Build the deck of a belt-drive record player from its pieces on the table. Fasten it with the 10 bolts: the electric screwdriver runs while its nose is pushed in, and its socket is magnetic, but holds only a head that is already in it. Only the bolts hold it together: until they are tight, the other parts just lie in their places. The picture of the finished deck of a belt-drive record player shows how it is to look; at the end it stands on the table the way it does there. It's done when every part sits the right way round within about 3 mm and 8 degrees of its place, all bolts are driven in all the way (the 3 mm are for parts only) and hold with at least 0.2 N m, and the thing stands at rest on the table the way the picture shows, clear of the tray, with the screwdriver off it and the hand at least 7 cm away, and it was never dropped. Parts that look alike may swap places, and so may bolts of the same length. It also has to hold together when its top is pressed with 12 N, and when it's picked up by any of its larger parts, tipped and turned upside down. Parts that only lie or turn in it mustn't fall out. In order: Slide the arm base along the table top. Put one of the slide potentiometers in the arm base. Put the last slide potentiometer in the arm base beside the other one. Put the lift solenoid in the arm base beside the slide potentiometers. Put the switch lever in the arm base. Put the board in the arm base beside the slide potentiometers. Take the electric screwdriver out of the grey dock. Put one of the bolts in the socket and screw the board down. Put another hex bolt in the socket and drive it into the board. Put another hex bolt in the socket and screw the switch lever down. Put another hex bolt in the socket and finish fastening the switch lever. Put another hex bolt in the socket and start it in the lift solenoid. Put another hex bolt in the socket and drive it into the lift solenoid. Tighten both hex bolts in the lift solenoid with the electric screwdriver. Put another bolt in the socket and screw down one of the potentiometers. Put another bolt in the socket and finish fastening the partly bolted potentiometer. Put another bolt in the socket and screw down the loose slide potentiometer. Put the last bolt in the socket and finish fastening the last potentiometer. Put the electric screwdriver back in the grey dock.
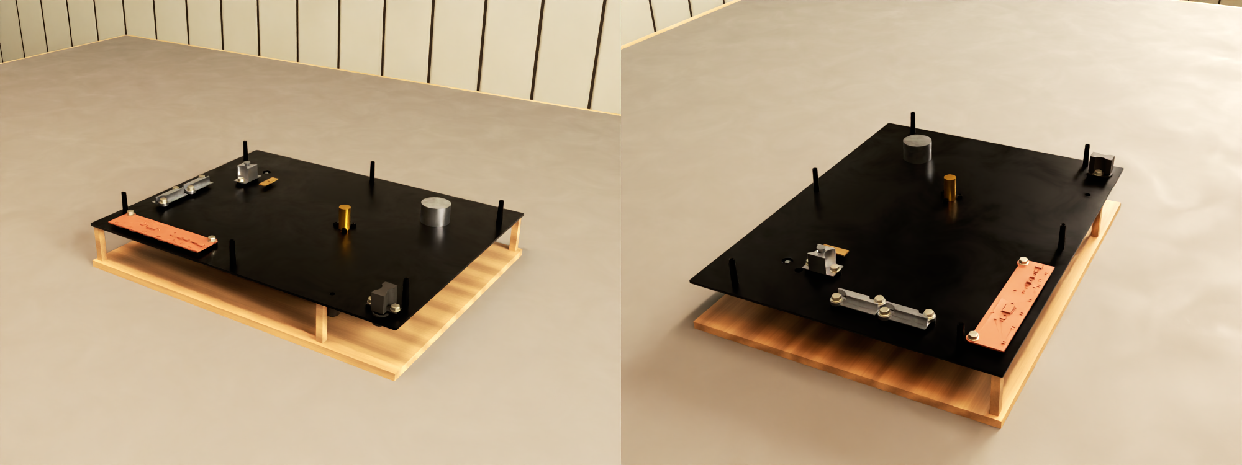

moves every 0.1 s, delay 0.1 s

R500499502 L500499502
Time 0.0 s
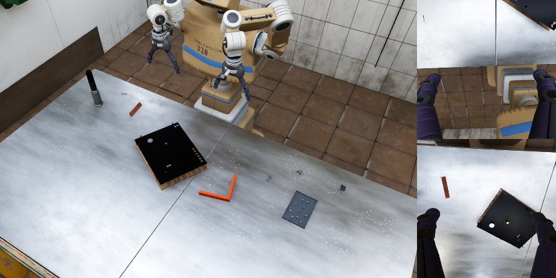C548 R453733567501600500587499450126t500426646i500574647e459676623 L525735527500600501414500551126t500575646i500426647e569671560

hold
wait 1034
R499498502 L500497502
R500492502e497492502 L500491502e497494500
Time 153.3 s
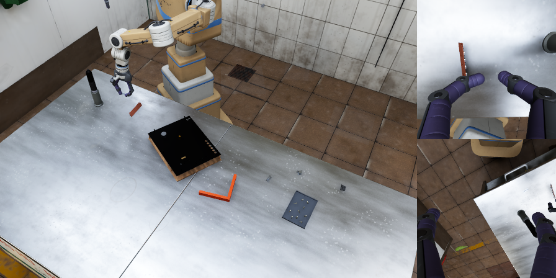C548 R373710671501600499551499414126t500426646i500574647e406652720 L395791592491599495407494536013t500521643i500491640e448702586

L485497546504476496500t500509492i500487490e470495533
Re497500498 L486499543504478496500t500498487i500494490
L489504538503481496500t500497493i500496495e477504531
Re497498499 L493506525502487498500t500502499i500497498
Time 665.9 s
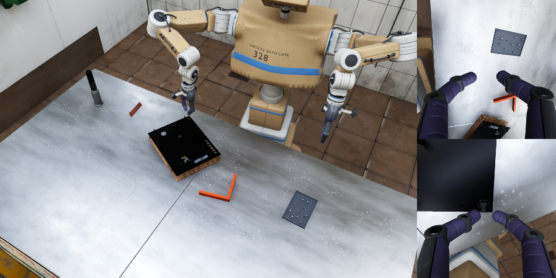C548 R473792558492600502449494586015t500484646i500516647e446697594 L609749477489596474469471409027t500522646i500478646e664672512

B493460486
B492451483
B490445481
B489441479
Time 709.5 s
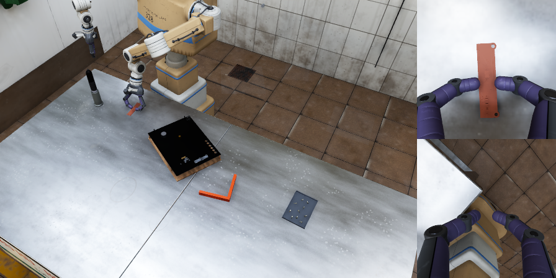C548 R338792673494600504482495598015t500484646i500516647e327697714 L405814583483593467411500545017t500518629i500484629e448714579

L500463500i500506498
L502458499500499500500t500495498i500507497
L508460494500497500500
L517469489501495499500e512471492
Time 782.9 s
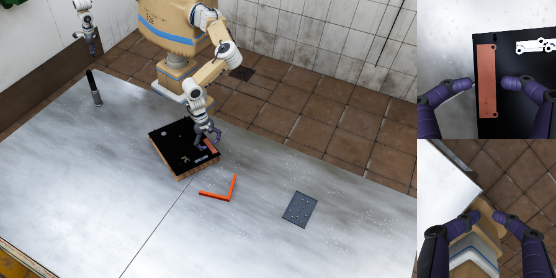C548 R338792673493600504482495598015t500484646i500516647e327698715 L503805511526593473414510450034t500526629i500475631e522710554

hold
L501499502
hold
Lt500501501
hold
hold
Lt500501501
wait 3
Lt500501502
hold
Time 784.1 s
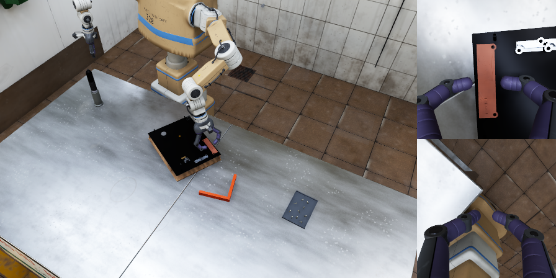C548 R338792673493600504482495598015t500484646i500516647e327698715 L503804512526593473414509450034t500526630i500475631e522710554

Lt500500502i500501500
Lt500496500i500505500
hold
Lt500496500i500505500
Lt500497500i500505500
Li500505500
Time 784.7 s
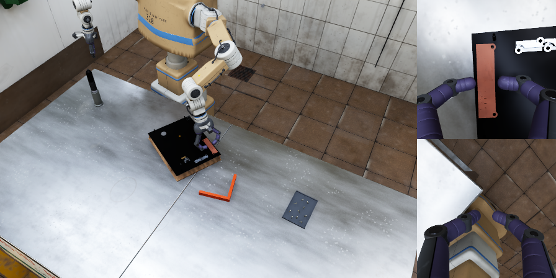C548 R338792673493600504482495598015t500484646i500516647e327698715 L503805511526593473414509450025t500521630i500480631e522710554

Lt500498500i500505500
Lt500497500i500505500
Lt500497500i500505500
Lt500496501i500500499
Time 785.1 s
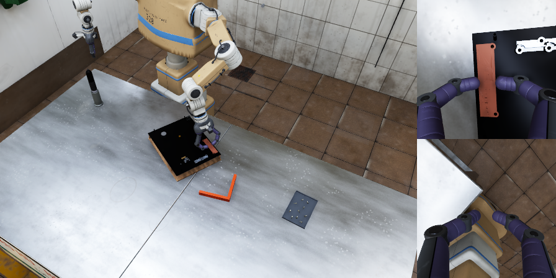C548 R338792673493600504482495598015t500484646i500516647e327698715 L503805512526593473414510450017t500518630i500484631e522710554

Lt500500499i500503498
Lt500499498i500507496
Lt500498498i500509496
hold
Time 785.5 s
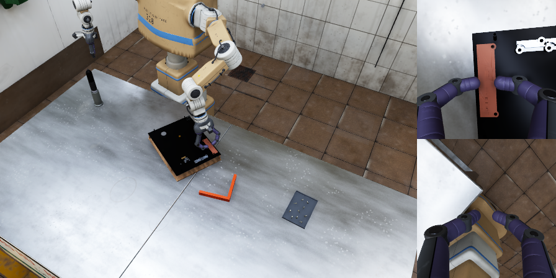C548 R338792673493600504482495598015t500484646i500516647e327698715 L503805512526593473414510450017t500518629i500485631e522710554

Lt500496498
hold
hold
hold
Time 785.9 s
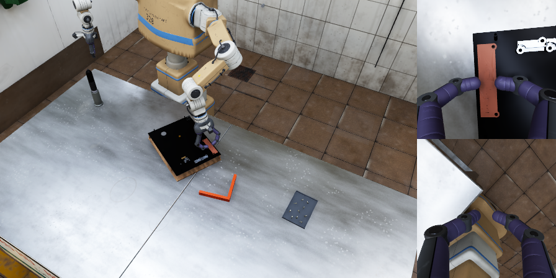C548 R339792673493600504482495598015t500484646i500516647e327698715 L503805512526593473414510450017t500518629i500485631e522710554

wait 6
L500498501i500509496
L499496501
L499494501
L499493501
L499494502
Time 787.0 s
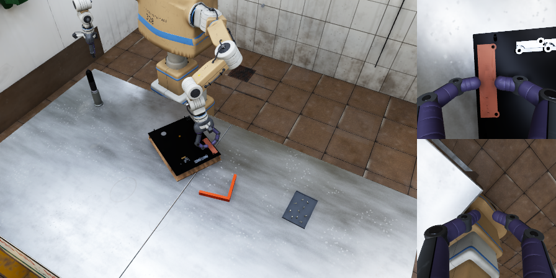C548 R339792673493600504482495598015t500484646i500516647e327698715 L503803512526593473414510450017t500519630i500485631e523710554

hold
hold
Lt500495498
hold
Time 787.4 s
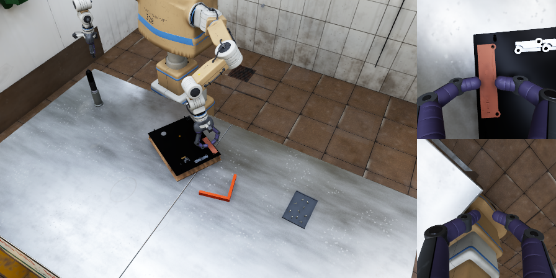C548 R339792673493600504482495598015t500484646i500516647e327698715 L503803512526593473414510450016t500519630i500485631e523710554

hold
Li500508496
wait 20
Lt500495497
hold
hold
hold
hold
hold
hold
Li500507496
hold
hold
hold
hold
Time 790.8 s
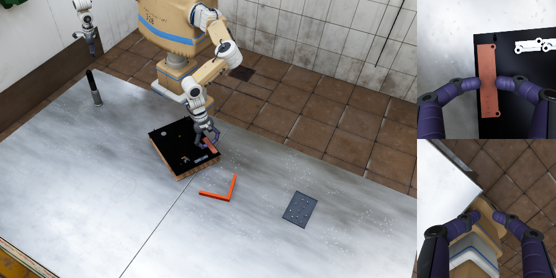C548 R339792673493600504482495598015t500484646i500516647e327698715 L503803512526593473414510450016t500519630i500485631e523710554

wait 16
Li500507497
hold
hold
hold
hold
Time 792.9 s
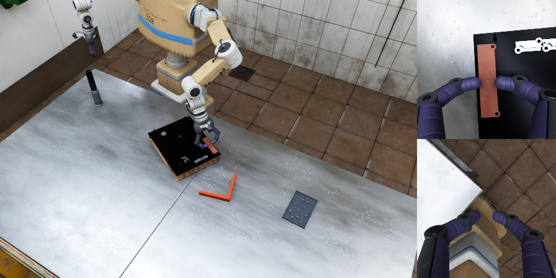C548 R339792673493600504482495598015t500484646i500516647e327698715 L503803512526593473414510450016t500519630i500485632e523710554

hold
hold
hold
hold
hold
hold
hold
hold
hold
hold
hold
hold
hold
hold
hold
hold
hold
hold
hold
hold
hold
hold
hold
hold
hold
hold
hold
hold
hold
Li500508496
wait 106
L500498501499501499500
L501498502496502497500
L501498502495502497500
L501498502497502498500
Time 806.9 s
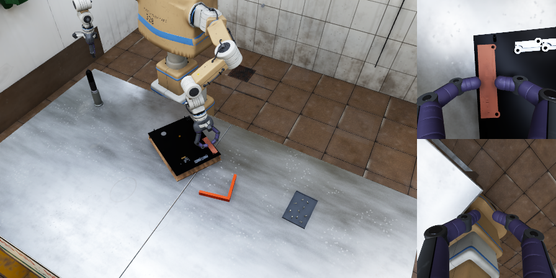C548 R339792673493600504482495598015t500484646i500516647e327698715 L503803512528591468413510452016t500518630i500485632e522710554

hold
hold
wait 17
L500499501
L500500501
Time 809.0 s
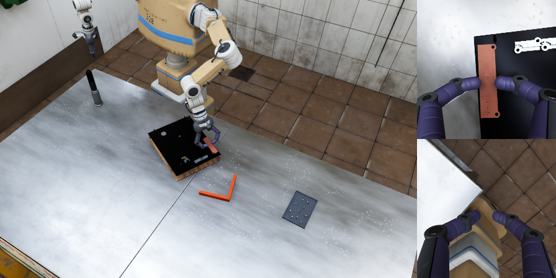C548 R339792673493600504482495598015t500484646i500516647e327698715 L503803512529590468413510452016t500518630i500485632e522710554

hold
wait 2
L501499502
L500499502
hold
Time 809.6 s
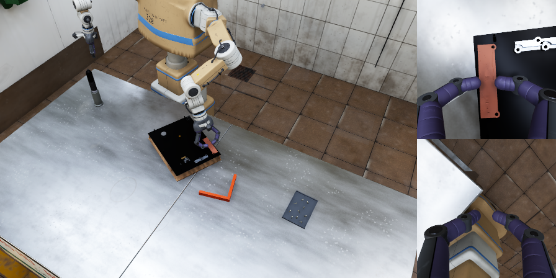C548 R338792673493600504482495598015t500484646i500516647e327698715 L503803512529590468413510452016t500518630i500485632e522710554

hold
L499499501
L499499500
L500498500499500500500
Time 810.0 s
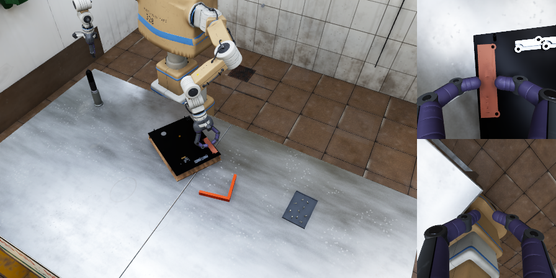C548 R339792673493600504482495598015t500484646i500516647e327698715 L503804512529590468413511452016t500518630i500485632e522710554

L501498501
L501499502
L501499502
hold
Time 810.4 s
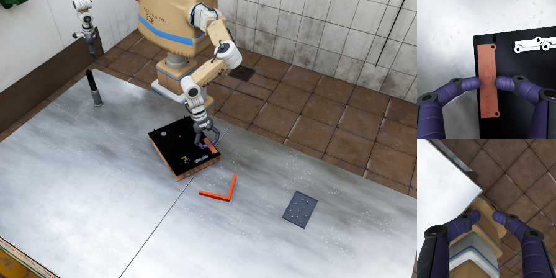C548 R338792673493600504482495598015t500484646i500516647e327698715 L503804512529590467413510452016t500518630i500485632e522710554

L500498502
hold
L500499501
hold
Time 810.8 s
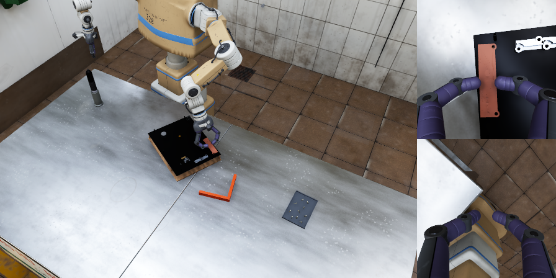C548 R339792673493600504482495598015t500484646i500516647e327698715 L503804512529590467413510452016t500518630i500485632e522710554

hold
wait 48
Li500508495
hold
hold
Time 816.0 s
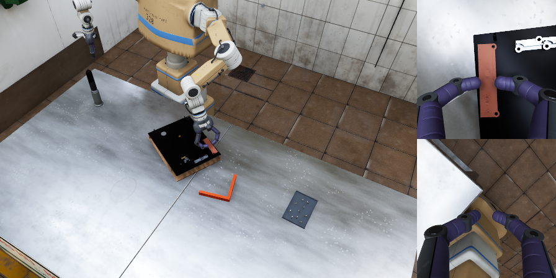C548 R339792673493600504482495598015t500484646i500516647e327698715 L503804512529590467413510452016t500519630i500485631e522710554

hold
hold
hold
hold
Li500508496
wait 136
Li500506497
Lt500498499i500503499
Lt500501500i500499500
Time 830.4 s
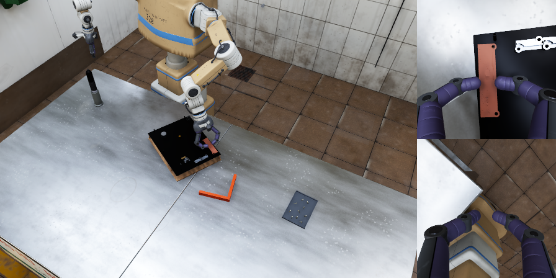C548 R339792673493600504482495598015t500484646i500516647e327698715 L503804512529590467413510452016t500518630i500485631e522710554

L500499502t500503500i500497500
Lt500505500i500495500
Li500493500
L501498501t500502500i500495499
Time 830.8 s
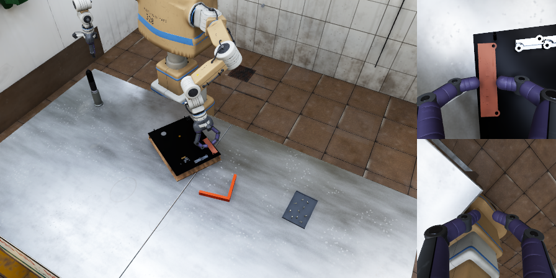C548 R338792673493600504482495598015t500484646i500516647e327698715 L503804512529590467413510452023t500522630i500482631e522710554

hold
Lt500499500
Lt500499500
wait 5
L500494501
